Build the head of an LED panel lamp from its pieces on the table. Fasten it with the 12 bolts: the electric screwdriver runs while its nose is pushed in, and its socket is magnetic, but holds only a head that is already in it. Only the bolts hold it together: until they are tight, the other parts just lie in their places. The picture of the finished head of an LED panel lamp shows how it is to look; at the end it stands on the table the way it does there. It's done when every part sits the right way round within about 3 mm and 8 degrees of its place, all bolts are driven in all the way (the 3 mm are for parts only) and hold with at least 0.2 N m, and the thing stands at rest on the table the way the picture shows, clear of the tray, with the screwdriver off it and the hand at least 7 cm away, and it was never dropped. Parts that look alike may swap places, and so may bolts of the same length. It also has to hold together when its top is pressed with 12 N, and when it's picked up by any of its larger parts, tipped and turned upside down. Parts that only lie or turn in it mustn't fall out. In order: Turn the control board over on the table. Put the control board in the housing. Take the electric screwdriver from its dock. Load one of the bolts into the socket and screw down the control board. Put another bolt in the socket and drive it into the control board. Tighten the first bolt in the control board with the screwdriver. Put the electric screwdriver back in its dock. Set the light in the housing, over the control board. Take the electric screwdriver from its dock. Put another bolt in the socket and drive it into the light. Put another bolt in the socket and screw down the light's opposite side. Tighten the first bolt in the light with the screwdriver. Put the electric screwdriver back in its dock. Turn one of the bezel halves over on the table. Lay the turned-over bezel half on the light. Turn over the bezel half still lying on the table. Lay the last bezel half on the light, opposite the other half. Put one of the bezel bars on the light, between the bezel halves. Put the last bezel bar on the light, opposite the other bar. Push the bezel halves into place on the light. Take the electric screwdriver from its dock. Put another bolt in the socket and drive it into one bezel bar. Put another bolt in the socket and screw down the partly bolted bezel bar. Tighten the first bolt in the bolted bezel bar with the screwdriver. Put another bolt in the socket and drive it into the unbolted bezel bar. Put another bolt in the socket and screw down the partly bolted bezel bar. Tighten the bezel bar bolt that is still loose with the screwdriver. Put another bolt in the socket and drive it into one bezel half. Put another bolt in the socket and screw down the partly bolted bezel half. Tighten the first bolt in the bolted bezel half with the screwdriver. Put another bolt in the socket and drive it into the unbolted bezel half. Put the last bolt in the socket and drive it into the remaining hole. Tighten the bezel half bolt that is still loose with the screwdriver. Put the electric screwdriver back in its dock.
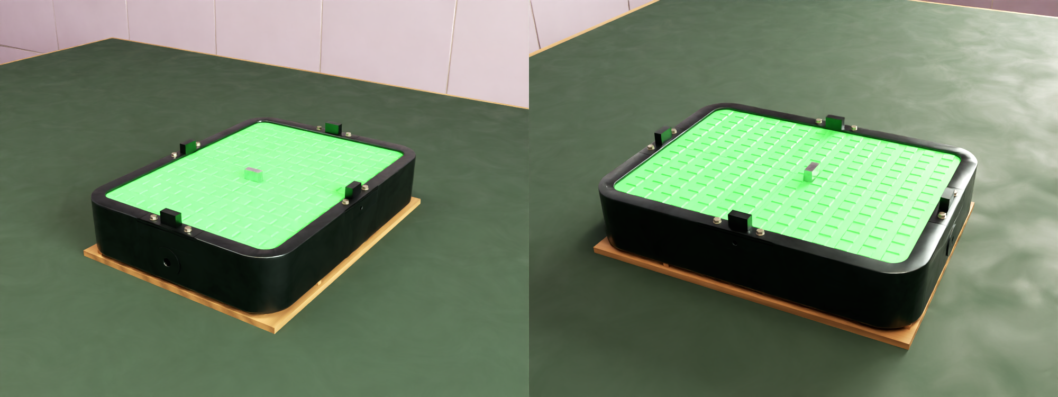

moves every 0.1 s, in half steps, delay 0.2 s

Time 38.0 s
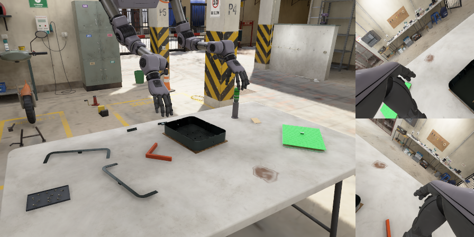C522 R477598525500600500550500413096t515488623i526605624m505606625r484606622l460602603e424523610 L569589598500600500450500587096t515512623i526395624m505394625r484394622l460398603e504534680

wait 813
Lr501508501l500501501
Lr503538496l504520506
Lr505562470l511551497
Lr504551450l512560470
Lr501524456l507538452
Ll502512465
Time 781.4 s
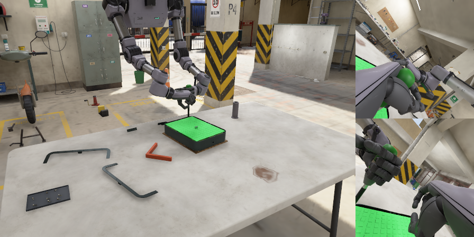C522 R511618592548587510586451516001t515535609i522558610m505544574r489540566l473538560e426553639 L494602619407493464463507593003t514478627i520463618m505455578r489461575l473464572e496564717

Li500502498
hold
Li500501500
Li500499501
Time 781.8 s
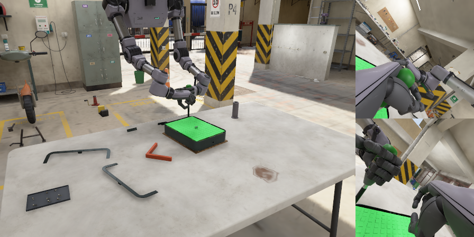C522 R511618592548587510586451516001t515535609i522558610m505544574r489540566l473538560e426553639 L494602619407493464463507593004t514478627i520464617m505456578r489461575l473464572e496564717

hold
Li500501499
Li500502499
hold
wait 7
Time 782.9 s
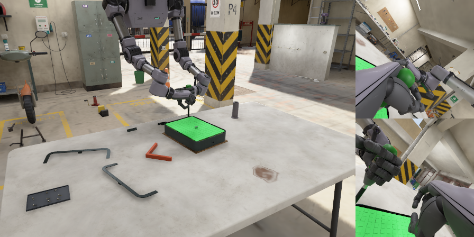C522 R511618592548587510586451516001t515535609i522558610m505544574r489540566l473538560e426553639 L494602619407493464463507593004t514478627i520464617m505455578r489461575l473464572e496564717

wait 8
B501500499
hold
hold
hold
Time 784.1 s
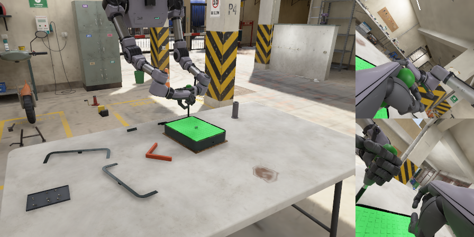C522 R511618591548587510586451516001t515535609i522558610m505544574r489540566l473538560e426553639 L494602619407493464463507593004t514478627i520464617m505455578r489461575l473464572e497564717

hold
hold
hold
hold
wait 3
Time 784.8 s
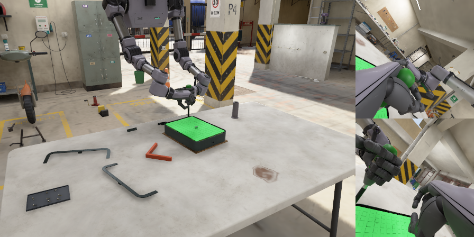C522 R511618591548587510586451516001t515535609i522558610m505544574r489540566l473538560e426553639 L494602619407493464463507593004t514478627i520464617m505456578r489461575l473464572e497564717

hold
hold
hold
hold
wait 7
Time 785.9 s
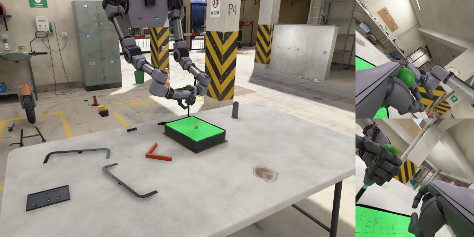C522 R511618591548587510586451516001t515535609i522558610m505544574r489540566l473538560e426553639 L494602619407493464463507593004t514478627i520464617m505455578r489461575l473464572e497564717

hold
hold
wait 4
Li500501500
hold
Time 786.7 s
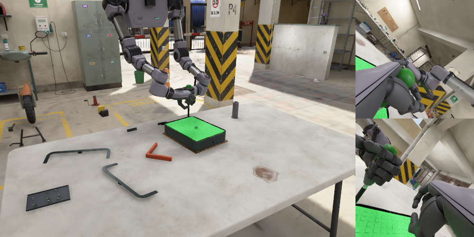C522 R511618591548587510586451516001t515535609i522558610m505544574r489540566l473538560e426553639 L494602619407493464463507593004t514478627i520464617m505455578r489461575l473464572e497564717

Li500501499
Li500502498
hold
Li500501500
Li500499501
hold
Li500501499
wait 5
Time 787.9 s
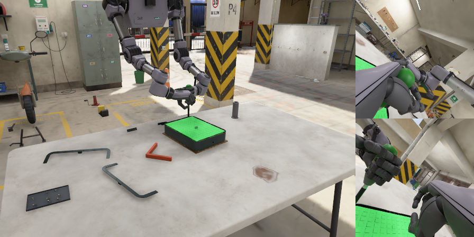C522 R511618591548587510586451516001t515535609i522558610m505544574r489540566l473538560e426553639 L494602619407493464463507593004t514478627i520464617m505455578r489461575l473464572e497564717

hold
hold
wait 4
R500502500 L500502500
R500506500e500506500 L500506500e500506500
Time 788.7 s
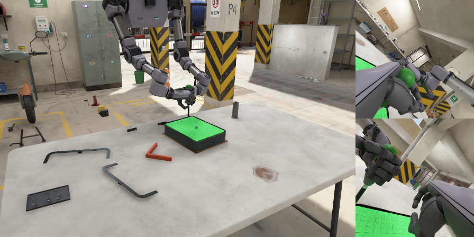C522 R511618591548587510586451516001t515535609i522558610m505544574r489540566l473538560e426553639 L494602619407493464463507593004t514478627i520464617m505455578r489461575l473464572e497564717

R500508500 L500508500
R500506500e500510500 Le500510502
R500502498e500506500 Le500506502
Re500508502 Le500506502
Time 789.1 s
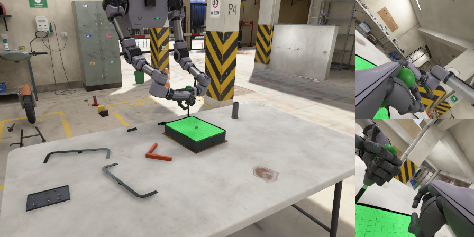C522 R511619592548587510586451516001t515535609i522558610m505544574r489540566l473538560e426553639 L494603619407493464463507593004t514478627i520464617m505455578r489461575l473464572e497565717

Re500508502 L500500498e500506502
hold
hold
hold
hold
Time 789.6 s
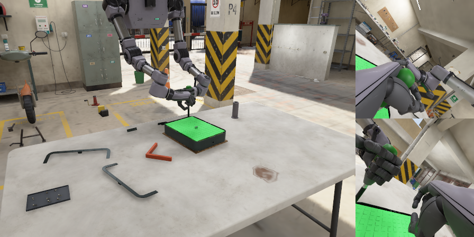C522 R510620591548587510586451516001t515535609i522558610m505544574r489540566l473538560e426554639 L494603619407493464463507593004t514478627i520464617m505455578r489461575l473464572e496566717

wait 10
Li500500501
R500502500 L500502500
R500506500e500506500 L500506500i500501500e500506500
R500508498 L500506500i500503498
hold
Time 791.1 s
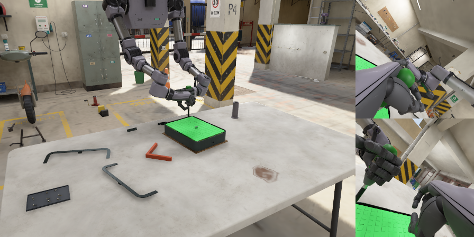C522 R510620591548587510586451516001t515535609i522558610m505544574r489540566l473538560e426554639 L494603619407493464463507593004t514478627i520463619m505456578r489461575l473464572e497566717

L500500498i500502498
R500500500 Li500501499
hold
Li500499501
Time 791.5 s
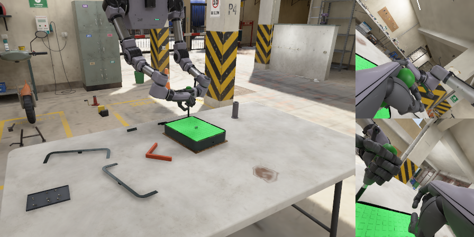C522 R511621591548587510586451516001t515535609i522558610m505544574r489540566l473538560e426554638 L494604619407493464463507593003t514478627i520464617m505455578r489461575l473464572e497566717

hold
Li500501500
Li500502499
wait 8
R500502500e499508504 L500502500e500508502
R500506500e499514504 L500506500e500512502
R500510500e500514502 L500510500e500514502
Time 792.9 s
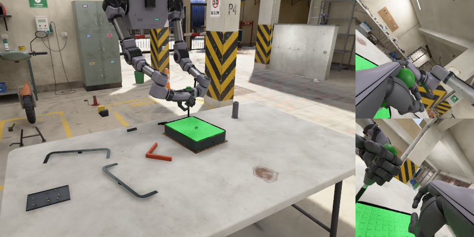C522 R511621591548587510586451516001t515535609i522558610m505544574r489540566l473538560e426555639 L494604618407493464463507593004t514478627i520464618m505456578r489461575l473464572e497567717

R500508500
L500506502
hold
hold
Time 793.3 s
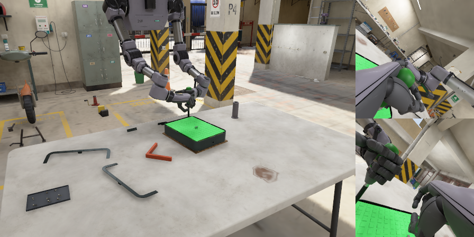C522 R511622591548587510586451516001t515535609i522558610m505544574r489540566l473538560e426557639 L494605618407493464463507593004t514478627i520464618m505456578r489461575l473464572e496569718

hold
hold
hold
Li500502499
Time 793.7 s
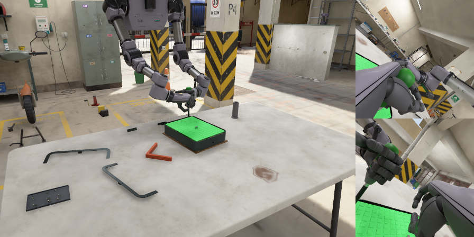C522 R511622591548587510586451516001t515535609i522558610m505544574r489540566l473538560e426557639 L494605618407494463463507593004t514478627i520464618m505456578r489461575l473464572e496569718

hold
hold
hold
hold
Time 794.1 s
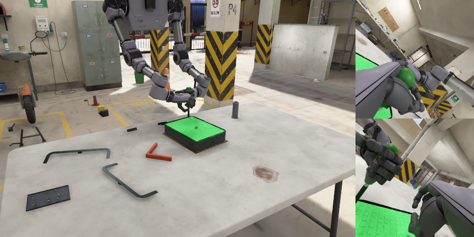C522 R511622591548587510586451516001t515535609i522558610m505544574r489540566l473538560e426557639 L494605618407494463463507593003t514478627i520464618m505456578r489461575l473464572e496569718

hold
hold
hold
hold
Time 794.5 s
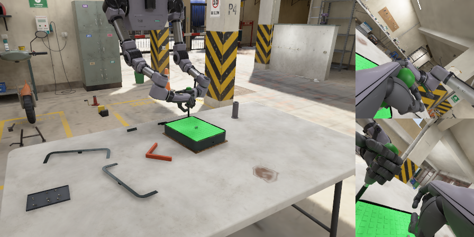C522 R511622591548587510586451516001t515535609i522558610m505544574r489540566l473538560e426557639 L494605618407493463463507593003t514478627i520464618m505456578r489461575l473464572e496569718

hold
hold
hold
hold
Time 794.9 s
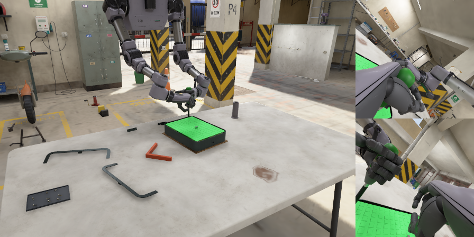C522 R511622591548587510586451516001t515535609i522558610m505544574r489540566l473538560e426557639 L494605618407493463463507593003t514478627i520464618m505456578r489461575l473464572e496569718

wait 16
L500506502
hold
hold
hold
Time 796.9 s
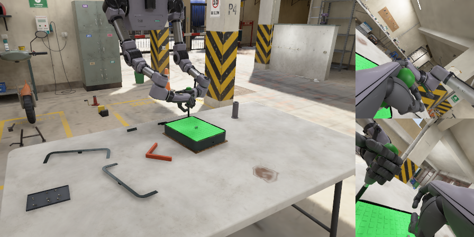C522 R511622591548587510586451516001t515535609i522558610m505544574r489540566l473538560e426557639 L494605618407493464463507593003t514478627i520464618m505456578r489461575l473464572e496569717

hold
L500506502
hold
hold
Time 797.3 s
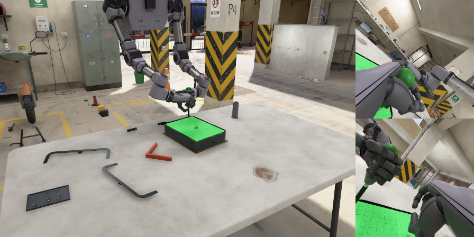C522 R511622591548587510586451516001t515535609i522558610m505544574r489540566l473538560e426557639 L494606618407494463463507593003t514478627i520464618m505456578r489461575l473464572e496569717

hold
L501506504
hold
hold
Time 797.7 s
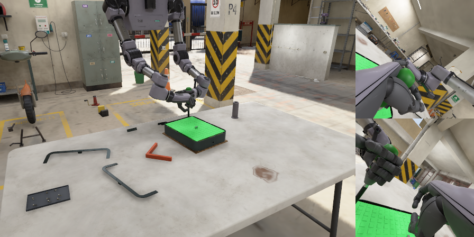C522 R511622591548587510586451516001t515535609i522558610m505544574r489540566l473538560e426557639 L494606618407494463463506593003t514478627i520464618m505456578r489461575l473464572e496569717

hold
hold
hold
hold
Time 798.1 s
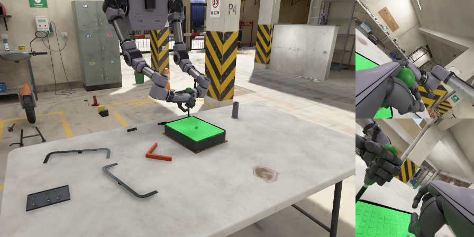C522 R511622591548587510586451516001t515535609i522558610m505544574r489540566l473538560e426557639 L494606618407493463463507593003t514478627i520464618m505456578r489461575l473464572e496569717

L500506502
hold
Li500502498
hold
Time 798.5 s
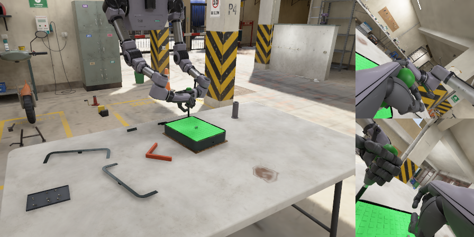C522 R511622591548587510586451516001t515535609i522558610m505544574r489540566l473538560e426557639 L494606618407494464463507593003t514478627i520464618m505456578r489461575l473464572e496568717

Li500501499
Li500500501
hold
L501506502t499496499i500501499
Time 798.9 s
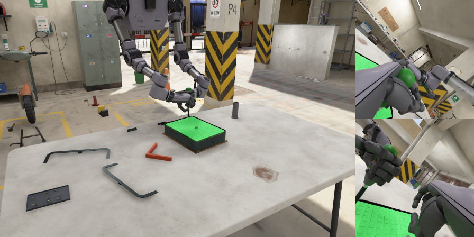C522 R511622591548587510586451516001t515535609i522558610m505544574r489540566l473538560e426557639 L494606618407494463463507593003t514478627i520465617m505455578r489461575l473464572e496568717

Li500503498
hold
Li500501500
hold
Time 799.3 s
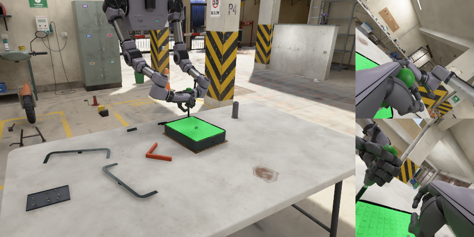C522 R510622591548587510586451516001t515535609i522558610m505544574r489540566l473538560e426557639 L494606618407493463463506593002t514477626i520465617m505455578r489461575l473464572e496568717

Li500501499
Li500502498
hold
Li500501500
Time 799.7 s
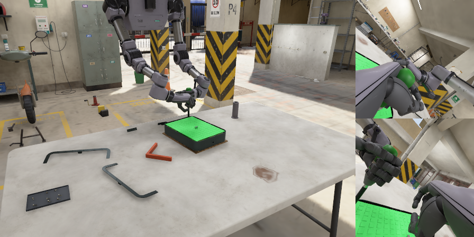C522 R511622591548587510586451516001t515535609i522558610m505544574r489540566l473538560e426557639 L494606618407493463463506593001t514476626i520464617m505455578r489461575l473464572e496568717

hold
hold
hold
Li500502498
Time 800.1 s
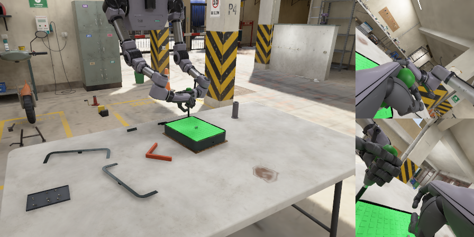C522 R511622591548587510586451516001t515535609i522558610m505544574r489540566l473538560e426557639 L494606618407493463463506593001t514476626i520464617m505455578r489461575l473464572e496568717

hold
R500490500e500492500 L499496504i500501499e507490496
R500476500e500478500 L499482504e507476496
R500468500e500468500 L500472502e508466494
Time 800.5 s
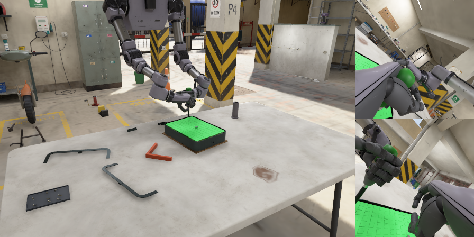C522 R511622591548587510586451516001t515535609i522558610m505544574r489540566l473538560e426556639 L494606618407493463463506593001t514476626i519465616m505455578r489461575l473464572e496568717

R502474500e500472498 L502470499t500497500e505470495
R500488500
L500496500t502479491i499508498
Lt502478491
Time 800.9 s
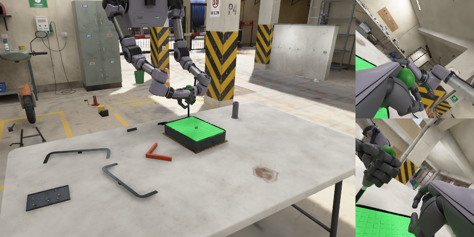C522 R511617591548587510586451516001t515535609i522558610m505544574r489540566l473538560e426551639 L494601619407493464463507593002t513477626i519465616m505455578r489461575l473464572e497562716

Lt502484492i499511494
Lt503488496
Li499512492
Lt504487496
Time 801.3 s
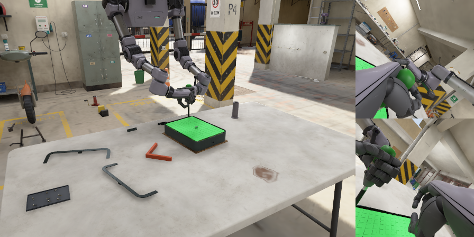C522 R511617591548587510586451516001t515535609i522558610m505544574r489540566l473538560e426551639 L494601619407493464463507593000t512471622i519465619m505456578r489461575l473463572e497563717

Lt504486496
hold
Li499511493
hold
Li499512492
Li499513491
hold
L500498500t504486496
L500492500
L500484500i499513491
R498502500501502502500 L500474500
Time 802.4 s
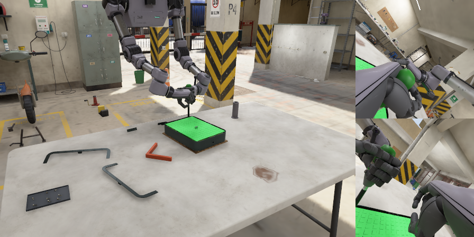C522 R510617591548587510586451516001t515535609i522558610m505544574r489540566l473538560e426551639 L494600619407493464463507593000t513472623i519466618m505456578r489461575l473463572e497563717

R494504501505504505500 L500468500500500498500
R489510502510508511500 L500466502501500496500t505486496i499514490
R484516500515512516500 L501468504
R477518501518516519500 L502474509501502496500t505487496
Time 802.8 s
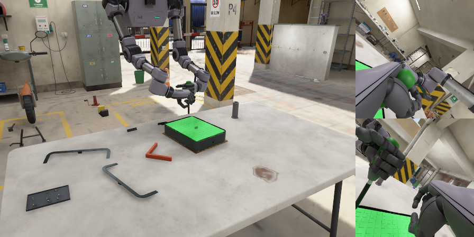C522 R509618592545589512588454511001t515535609i522558610m505544574r489540566l473538560e426552640 L494594619407494464463507593000t513472623i519466618m505456578r489461575l473463572e493564721

R472522504519518523500 L502478509501502494500i499514489
R470524503521520524500 L501482506
R470524503523520524500 L501484504501502496500t505485496i499514490
R471524499521518526500 L501486504i499514490
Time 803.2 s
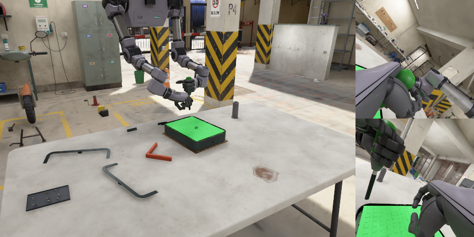C522 R503622593533592520594468494001t515535609i522558610m505544574r489540566l473538560e424553643 L494590621407496465464507593000t513473623i519468617m505456578r489461575l473463572e492564724

R473524500521518526500 L501488502
R473524500521520524500 L501494502i499515489
R471526499521518524500 L500496502498500500500
R471524499521518524500 L500500502498500501500i499515488
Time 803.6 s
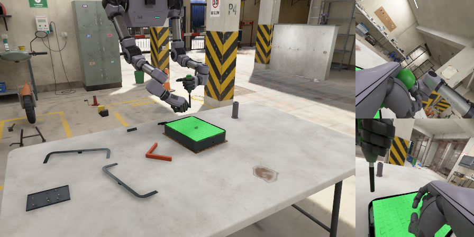C522 R496628593520593532596487477001t515535609i522558610m505544574r489540566l473538560e425554643 L494588621406497465465508593000t513473623i519467618m505456577r489461575l473463572e491565726

R471522499521518524500 L502502500500500502500t505486497
R471522501521518524500 L502504500500500502500i499515488
R475522502518516521500 L502506500500500502500
R482516500514512518500 L502506499500498502500t505484496
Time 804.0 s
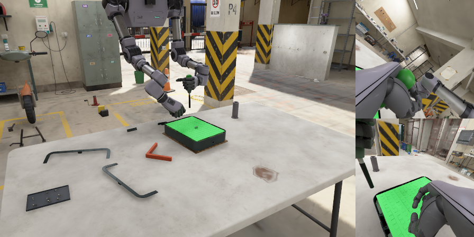C522 R490633594510589545593508464001t515535609i522558610m505544574r489540566l473538560e425552641 L494588622406495465465508593000t513474623i519468617m505456577r489461575l473463572e492565726

R488510499509508513500 Li499515488
R494504499 Lt505485496
Li499516488
L500500500
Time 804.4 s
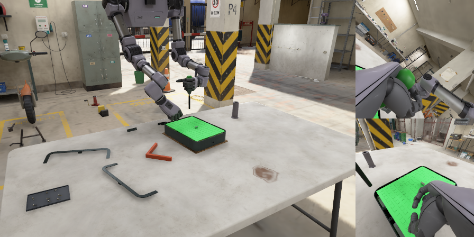C522 R487635594505586551589519459001t515535609i522558610m505544574r489540566l473538560e426551639 L494589621407493465464508593000t513474623i519468617m505456577r489461575l473463572e492565725

Li499516487
hold
Lt505485497i499516487
Li499516487
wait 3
Li499517486
hold
hold
B504498500
B512494500
